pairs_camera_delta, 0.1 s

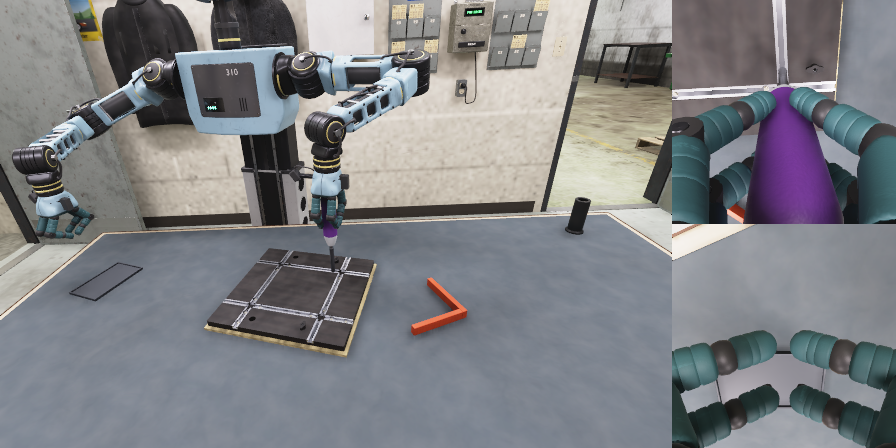R -720 39 964, 5 89 46, 35 -45 82, 6, tips 19 -11 109, 19 11 109, -19 11 109, -19 -11 109. L -14 -5 844, 4 87 49, 33 -48 81, 7, tips 21 11 130, 19 -13 130, -19 -7 128, -19 9 129. Base. Camera 548, -5 -89 -46

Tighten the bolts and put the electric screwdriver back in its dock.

R: position x=+0 y=+0 z=+0 grip=+1 thumb thumb_x=+0 thumb_y=+0 thumb_z=+0 index index_x=+0 index_y=+0 index_z=+0 middle middle_x=+0 middle_y=+0 middle_z=+0 ring ring_x=+0 ring_y=+0 ring_z=+0 | L: position x=+0 y=-5 z=-3 rotation rx=+0.1 ry=+0.0 rz=+0.1 grip=-7 thumb thumb_x=-2 thumb_y=-11 thumb_z=-5 index index_x=+0 index_y=+21 index_z=-11 middle middle_x=+0 middle_y=+16 middle_z=-8 ring ring_x=+0 ring_y=-17 ring_z=-9 | base forward=+0 left=+0 turn_left=+0.0
